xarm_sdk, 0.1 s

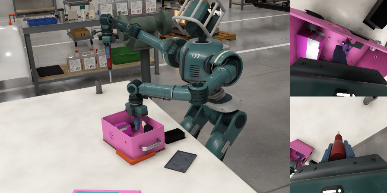R 417 -378 327, 2 0 -100, -56 -83 -1, 34. L 513 102 82, 0 0 -100, -23 97 0, 0. Base. Camera 1201 1392 833, -46 -80 -38, -86 51 -5
right.set_servo_cartesian([416.5, -378.3, 327.2, -179.5, -0.9, -34.2])
right.set_gripper_position(263)
left.set_servo_cartesian([512.6, 101.5, 81.7, 179.8, 0.3, -166.8])
left.set_gripper_position(0)
base.move(0.0, 0.0, 0.0)

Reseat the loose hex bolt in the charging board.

right.set_servo_cartesian([416.3, -378.2, 328.3, -179.6, -0.9, -34.2])
right.set_gripper_position(2)
left.set_servo_cartesian([513.2, 102.5, 81.7, 179.8, -0.4, -166.8])
left.set_gripper_position(3)
